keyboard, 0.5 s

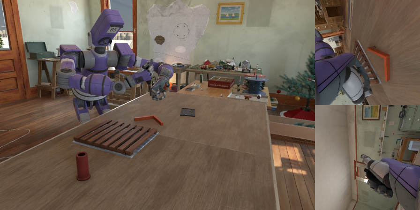R -30 135 1220, 45 -55 71, 82 -5 -56, 0, tips 67 95 79, 21 35 78, 5 30 66, -11 30 65. L 29 354 1276, 34 46 -82, 93 -29 22, 0, tips 18 -41 107, 19 -53 108, 7 -45 63, -10 -43 56. Base. Camera 1237, 1 29 96, 100 -2 0

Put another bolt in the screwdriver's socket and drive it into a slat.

R> d81 r25 w4 i5 e1 l3 L> index 0 1 -1
